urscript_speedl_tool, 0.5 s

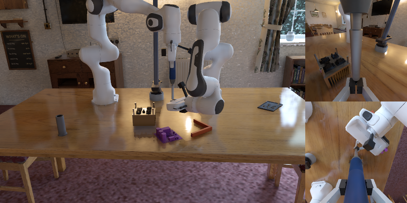R 90 259 1280, 0 100 1, -11 1 -99, 32. L 97 459 1276, -68 13 72, 72 -1 69, 3. Camera 585, -1 34 94, 100 4 0

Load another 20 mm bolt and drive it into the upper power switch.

speedl(in_tool([0.001, 0.000, -0.009, 0.00, 0.00, 0.00]), a=5) # right
rq_move(255) # right
speedl(in_tool([0.000, 0.000, 0.000, 0.00, 0.00, 0.00]), a=5) # left
rq_move(255) # left
